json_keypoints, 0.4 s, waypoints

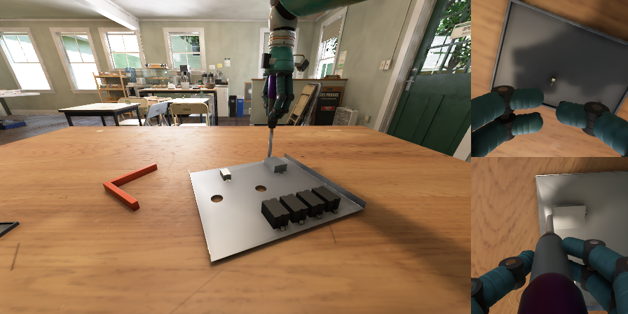R 665 -102 164, -2 4 -100, -94 -35 0, 20, tips 0 -19 145, 12 19 147, -12 17 146. L 400 455 42, -1 0 -100, -33 95 0, 9, tips 0 14 129, 12 -13 131, -12 -13 131. Base. Head 0 24. Camera 195 0 238, 91 0 -41, 0 -100 0
{"right": {"points": [667.4, -107.6, 283.8, 683.8, -95.4, 163.9, 646.6, -109.3, 163.9], "thumb": [0.0, -19.0, 145.3], "index": [11.5, 18.6, 146.7], "middle": [-11.5, 17.0, 146.4]}, "left": {"points": [400.2, 455.7, 162.2, 394.8, 469.3, 42.2, 404.3, 441.5, 42.2], "thumb": [0.0, 13.9, 129.4], "index": [11.5, -12.7, 130.6], "middle": [-11.5, -12.5, 130.7]}, "base": [0.0, 0.0, 0.000], "head": [0.000, 0.420]}

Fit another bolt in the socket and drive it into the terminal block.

{"right": {"points": [666.3, -108.0, 280.2, 675.6, -98.4, 160.3, 652.0, -107.2, 160.4], "thumb": [0.0, 11.9, 128.5], "index": [11.5, -8.2, 133.8], "middle": [-11.5, -8.0, 135.4]}, "left": {"points": [397.5, 455.2, 131.2, 392.3, 468.1, 11.2, 401.5, 441.4, 11.2], "thumb": [0.0, 13.1, 129.4], "index": [11.5, -12.2, 130.6], "middle": [-11.5, -12.1, 130.8]}, "head": [0.000, 0.422]}
